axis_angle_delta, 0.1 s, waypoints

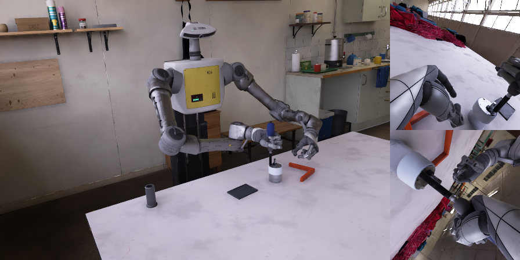R 631 79 950, 97 -22 -6, 22 97 -7, 0, tips 23 68 113, 22 43 71, 6 42 71, -9 35 69. L 594 226 859, -11 -81 -57, -99 13 0, 6, tips 17 -35 122, 18 -67 123, 7 -47 80, -11 -44 71. Base. Camera 1559 -777 1427, -86 42 -29, 46 88 -7

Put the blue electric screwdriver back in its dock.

right position: -0.2 0.0 0.2; rotation: -0.18 -0.98 0.04 1.4; thumb: 0.5 2.1 -1.9; index: 0.0 0.4 -1.3; middle: 0.1 0.6 -1.0; ring: -0.1 1.2 -1.1
left position: 0.0 0.0 0.0; gripper: 0.6; thumb: 0.0 0.0 0.0; index: -0.1 0.0 0.0; middle: 0.0 0.0 0.0; ring: 0.0 0.0 -0.1
base: 0.0 0.0 0.0
